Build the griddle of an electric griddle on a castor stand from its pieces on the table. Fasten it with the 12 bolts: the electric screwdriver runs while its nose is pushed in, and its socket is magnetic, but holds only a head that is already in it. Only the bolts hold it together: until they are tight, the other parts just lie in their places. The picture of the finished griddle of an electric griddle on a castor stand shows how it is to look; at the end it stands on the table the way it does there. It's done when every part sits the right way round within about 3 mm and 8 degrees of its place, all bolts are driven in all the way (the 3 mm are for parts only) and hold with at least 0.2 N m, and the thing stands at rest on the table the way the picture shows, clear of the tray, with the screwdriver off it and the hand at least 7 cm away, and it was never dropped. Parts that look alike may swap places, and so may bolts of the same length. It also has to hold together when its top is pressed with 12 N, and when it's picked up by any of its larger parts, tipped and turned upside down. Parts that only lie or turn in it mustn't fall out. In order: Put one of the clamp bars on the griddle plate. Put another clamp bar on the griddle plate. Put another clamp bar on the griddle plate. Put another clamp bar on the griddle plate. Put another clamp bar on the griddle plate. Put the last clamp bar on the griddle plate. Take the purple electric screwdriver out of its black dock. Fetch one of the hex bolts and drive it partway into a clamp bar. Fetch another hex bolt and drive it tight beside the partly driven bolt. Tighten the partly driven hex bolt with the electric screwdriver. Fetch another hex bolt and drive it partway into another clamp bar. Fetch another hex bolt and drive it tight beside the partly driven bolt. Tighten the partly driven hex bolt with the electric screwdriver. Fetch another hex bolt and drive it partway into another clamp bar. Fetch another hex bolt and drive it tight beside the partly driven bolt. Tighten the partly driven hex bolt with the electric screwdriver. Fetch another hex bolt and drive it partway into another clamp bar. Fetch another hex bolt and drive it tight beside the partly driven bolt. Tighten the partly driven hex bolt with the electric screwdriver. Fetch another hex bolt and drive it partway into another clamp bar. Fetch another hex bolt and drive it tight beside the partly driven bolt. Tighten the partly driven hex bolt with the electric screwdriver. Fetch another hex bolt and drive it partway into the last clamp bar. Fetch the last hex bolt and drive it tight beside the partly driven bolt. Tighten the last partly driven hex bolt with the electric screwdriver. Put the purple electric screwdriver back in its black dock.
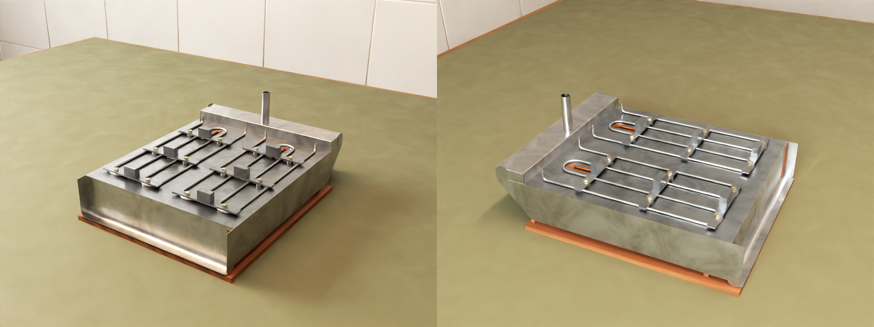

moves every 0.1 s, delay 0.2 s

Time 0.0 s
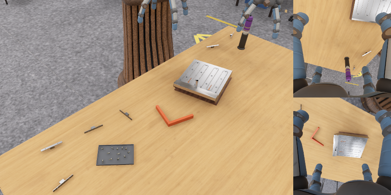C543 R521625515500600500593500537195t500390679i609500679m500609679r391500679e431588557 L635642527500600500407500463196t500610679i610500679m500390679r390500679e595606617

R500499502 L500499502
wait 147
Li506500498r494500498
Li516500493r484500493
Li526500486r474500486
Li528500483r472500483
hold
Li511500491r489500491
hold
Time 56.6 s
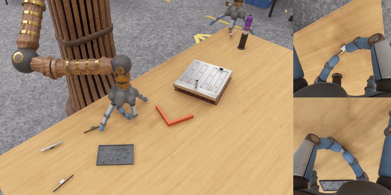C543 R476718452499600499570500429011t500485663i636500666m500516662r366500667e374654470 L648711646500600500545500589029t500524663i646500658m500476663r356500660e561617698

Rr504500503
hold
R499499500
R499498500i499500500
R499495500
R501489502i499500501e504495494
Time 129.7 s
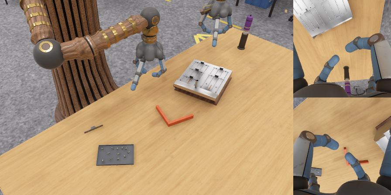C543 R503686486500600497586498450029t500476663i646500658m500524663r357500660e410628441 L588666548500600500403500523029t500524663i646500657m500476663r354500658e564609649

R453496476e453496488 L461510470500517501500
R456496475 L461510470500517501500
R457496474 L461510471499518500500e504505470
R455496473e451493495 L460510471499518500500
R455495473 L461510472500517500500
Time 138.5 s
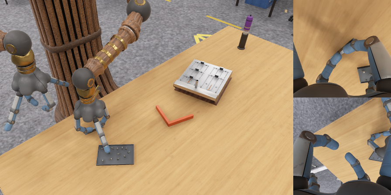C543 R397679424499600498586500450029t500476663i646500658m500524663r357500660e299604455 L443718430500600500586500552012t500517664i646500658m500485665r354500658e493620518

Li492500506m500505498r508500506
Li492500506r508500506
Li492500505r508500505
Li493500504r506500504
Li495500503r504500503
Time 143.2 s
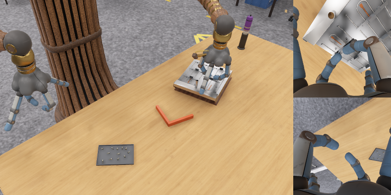C543 R397679424499600498586500450029t500476663i646500658m500524663r357500660e298604456 L583695492500600503415499553011t500515663i626500672m500485664r373500672e563617593

hold
hold
hold
hold
hold
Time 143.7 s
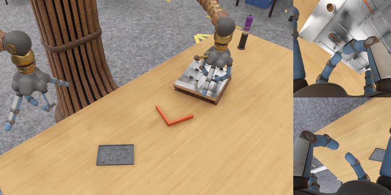C543 R397679424499600498586500450029t500476663i646500658m500524663r357500660e298604456 L585697493501600502414500551011t500515663i626500672m500485664r373500672e563618594

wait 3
L500500501
L499501500
L499503500
L498506500
L498508499
L498508499500501500500
L498507499
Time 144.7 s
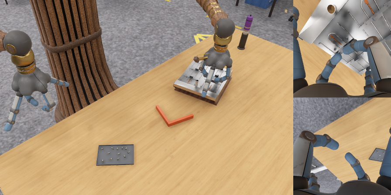C543 R397679424499600498586500450029t500476663i646500658m500524663r357500660e298604456 L584699492501600502414500551011t500515663i626500672m500485664r373500672e562619593

L498505500
L499503501
L500502502
Lt500497498
hold
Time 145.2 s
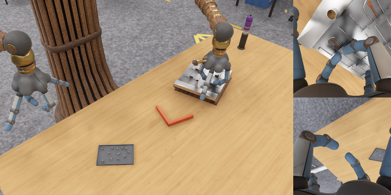C543 R397679424499600498586500450029t500476663i646500658m500524663r357500660e298604456 L583702491501600503414500552011t500515663i626500672m500485664r373500672e561621592

L499500501m500505497
hold
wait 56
Rt500502500m500498500r497500498 Lm500503498
R503500500t500505500m500495500 Lt500499499m500501499
R507503498500501500500 Lt500501500m500499500
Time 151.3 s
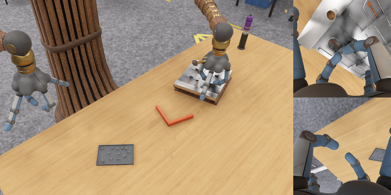C543 R397679424499600498586500450029t500476663i646500658m500524663r357500660e298604456 L583703491501600502414500552010t500515663i626500672m500486663r373500672e561621592

R515507494500502500500t500505500m500495500 Lt500502500
R522510490500503500500t500501499m500498498 Lt500503500m500498500
R526512487500504500500t500506496i497500502m500491494r504500503 Lt500504500i502500499m500495500r498500499
R527513487500504499500t500510493i494500505m500485489r508500506 L500498501t500506500i506500497m500493500r495500497
R528514487499504499500t500511493i492500506m500483489r508500506 L500494501t500506500i512500492m500492500r489500492e502494497
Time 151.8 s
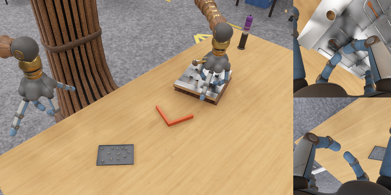C543 R405682420498600498584501446017t500482662i646500658m500518662r354500658e304607451 L583703491501600502414500552014t500518663i626500672m500484663r373500672e561621592

R529514487499505500500t500507496i492500506m500490494r508500506 L500489502i513500490r487500490
R530514487499505500500t500494506i505500495m500510509r493500495e533508483 L503485506500499500500i511500491r488500491
R529513486499504499500r493500495 L506482510500497500500i508500493r491500493
R528513486500504499500r492500494 L511481517499495500500i505500496
R528513487500504499500i503500498 L514482525499493500500r498500498
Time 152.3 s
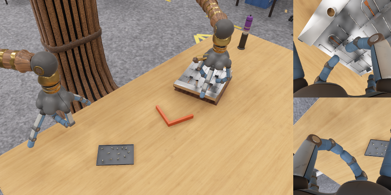C543 R421691412498600499579501439002t500488660i640500662m500510658r358500661e320613442 L584698492502600503414500551029t500524663i642500661m500476663r358500661e563619593

R529513486499504499500 L519484532500491500500
R530513486499504499500e534506489 L521484535500490501500e505494524
R529514486499504500500 L523484536500490501500
R528513486499504500500 L524483536500490500500
R530514485499504499500 L523483537500490500500e503493524
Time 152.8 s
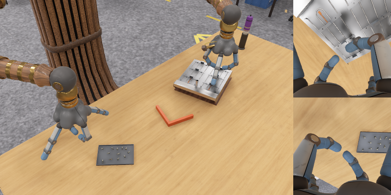C543 R437699403499600500574501433012t500484663i646500658m500516663r354500657e337617436 L594689507501600502407501537029t500524663i646500658m500476663r355500658e566616606

R531515485499504499500 L522483537500489500500
R530514487499505499500 L523483537500489500500
R528513488499505499500 L522484537500490500500e502493522
R526512488499504499500e534502496 L520484536500491500500
R524511488499503499500 L519486535500491500500
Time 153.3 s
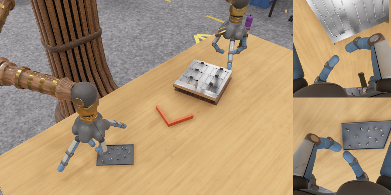C543 R453707395499600500568501427012t500484663i646500658m500516663r354500657e356621433 L607680527501600501401501517029t500524663i645500658m500476663r354500658e567614622

R517507490499502499500 L520486535500490500500
R510505494 L521486535501489500500
R503501497499501500500 L521486535501490500500e500492515
R500500500 L520487535500490500500
L520488534500490500500
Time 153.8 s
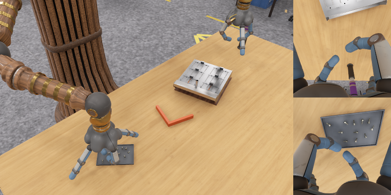C543 R463712390499600501565501424012t500484663i646500658m500516663r354500657e369622432 L619672546501600501400501498029t500524663i645500658m500476663r354500658e567611635

L520489532500490500500e500492511
R499499500 L520489533500490500500
L521488536500490500500
L522488537500490500500e499491510
L521488537500490500500
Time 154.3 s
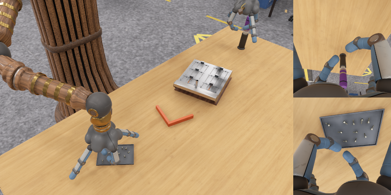C543 R463712389499600500565500424012t500484663i646500658m500516663r354500657e369623431 L630667563500600501402500481029t500524663i645500658m500476663r354500658e566607645

L521488538500489499500
L523487540500489499500e500490508
L525486542500489500500
L525487541500488500500
L522490538500489499500e502488501
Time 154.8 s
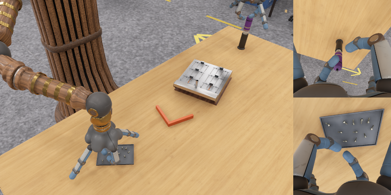C543 R463712389499600500565500424012t500484663i646500658m500516663r354500657e369622432 L644660586500600500408500460029t500524663i645500658m500476663r354500658e564602653

L520490533501490499500
L515492525501493499500
L509495515500495499500
L504496507
L500498503
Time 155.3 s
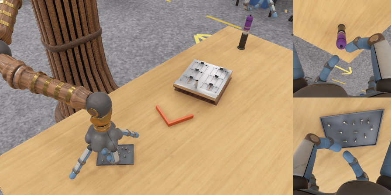C543 R463712390499600500565500424012t500484663i646500658m500516663r354500657e370621432 L656656603499600499417499444029t500524663i645500658m500476663r354500658e565597654

L498499501501500500500
L498499500
hold
hold
Lt500505504i498500502m500496504r502500502
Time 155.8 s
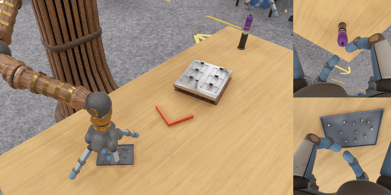C543 R463712389499600500565500424012t500484663i646500658m500516663r354500657e370621432 L657656604500600500418500443029t500524663i645500658m500476663r354500658e565596654

Lt500523514i489500508m500476515r511500508
Lt500550520i477500516m500447520r524500516
Lt500565513i470500517m500429512r530500517
Lt500555502i475500513m500439501r525500513
Lt500537495m500463495
hold
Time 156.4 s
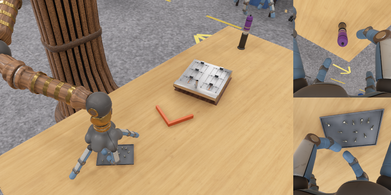C543 R463712389499600500565500424012t500484663i646500658m500516663r354500657e370621432 L657656604500600500418500443127t500573683i625500672m500427684r376500672e565596654

hold
Lt500502500i499500500
hold
hold
hold
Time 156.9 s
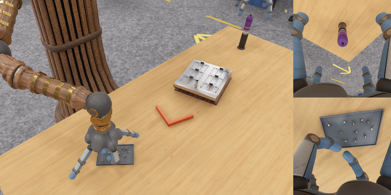C543 R463712389499600500565500424012t500484663i646500658m500516663r354500657e370621432 L657656604500600500418500443196t500610679i610500679m500390679r390500679e565596654

hold
L498499500t500494500i494500500m500506500r506500500
L498500500t500488500i489500500m500511500r511500500
L498502500499500500500t500489500i488500500m500512500r511500500
L498504501498500500500t500491500i489500500m500511500r511500500
L498505501498500500500t500494500i489500500m500511500r511500500
L498505501498500500500t500495500i489500500m500511500r511500500
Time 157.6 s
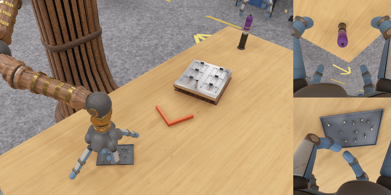C543 R463712389499600500565500424012t500484663i646500658m500516663r354500657e370621432 L657657604499600499418499443176t500598679i597500679m500403679r402500679e565597654

L498507501t500495500i489500500m500511500r511500500
L498510500499500500500t500493500i489500500m500511500r511500500
L498515500499500500500t500492500i489500500m500511500r511500500
L498518500t500491500i489500500m500512500r511500500
L498520500t500491500i488500500m500512500r511500500
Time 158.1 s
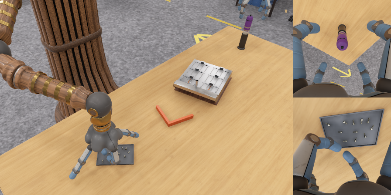C543 R463712389499600500565500424012t500484663i646500658m500516663r354500657e370621432 L656662605499600496418497443149t500588679i581500679m500419679r419500679e564600655

L499519500t500491500i488500500m500512500r511500500
L498519500t500491500i488500500m500512500r512500500e500507495
L498518500t500491500i488500500m500512500r512500500
L498518500t500490500i488500500m500512500r512500500
L498518499t500489500i495500500m500505500r506500500
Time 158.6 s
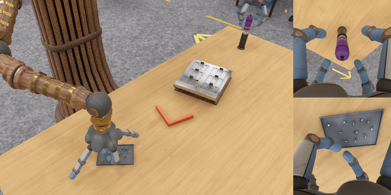C543 R463712389499600500565500424012t500484663i646500658m500516663r354500657e370621432 L656673605499600496418497443117t500574679i563500679m500437679r436500679e563605654

L498520499t500488500i494500500m500506500r506500500
L498520500t500487500r505500500
L498518501t500497499i494500499m500506499r507500499
L498515501t500490497i483500495m500517495r518500495
L499511500t500483494i474500491m500526491r526500491e501502495
